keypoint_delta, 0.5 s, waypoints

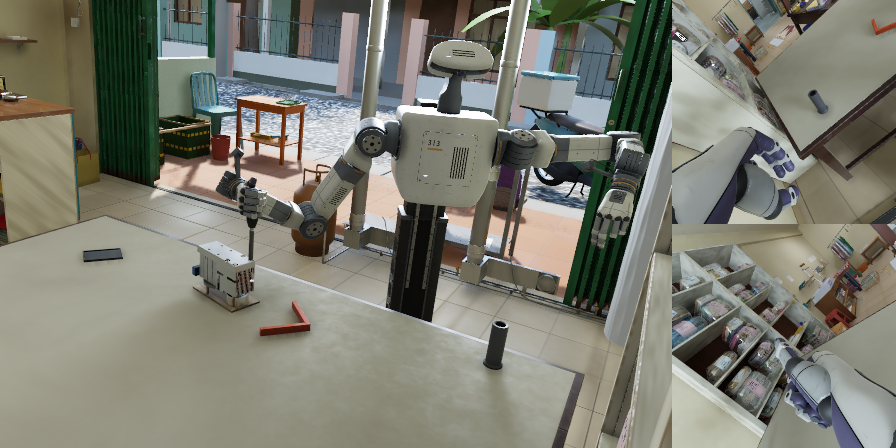R -120 461 1445, 93 -1 -38, -38 -7 -92, 0, tips 64 95 79, 22 35 68, 6 30 63, -11 33 68, -28 42 75. L 733 494 1417, 0 100 0, 56 0 83, 16, tips 15 -31 124, 23 -62 125, 6 -62 125, -10 -40 66, -21 -39 60. Base. Camera 778, 3 34 94, 100 -9 0

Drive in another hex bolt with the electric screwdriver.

R499507500499499499499499499t499501500i500502496m500503495r499501496l500501498 L499500500502500503497500496t500501500i500500500m500500500r500500500l500500500 B500500500
